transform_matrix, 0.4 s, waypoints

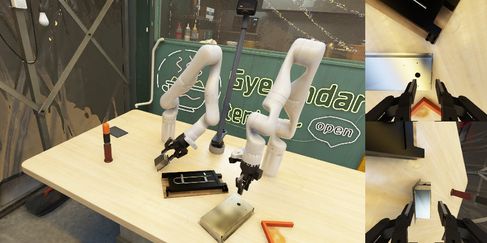R 320 -188 841, 42 -57 -71, 42 -57 71, 48. L 397 231 866, 0 0 -100, -92 39 0, 38. Camera 1173 251 1484, -83 -36 -42, -43 90 8
right matrix: 0.802 0.419 0.425 0.320 0.597 -0.569 -0.566 -0.188 0.004 0.708 -0.706 0.841; gripper: 0.048
left matrix: -0.391 -0.920 -0.001 0.397 -0.920 0.391 -0.004 0.231 0.004 -0.001 -1.000 0.866; gripper: 0.038

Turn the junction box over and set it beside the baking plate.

right matrix: 0.803 0.418 0.425 0.321 0.597 -0.569 -0.566 -0.187 0.005 0.708 -0.706 0.830; gripper: 0.065
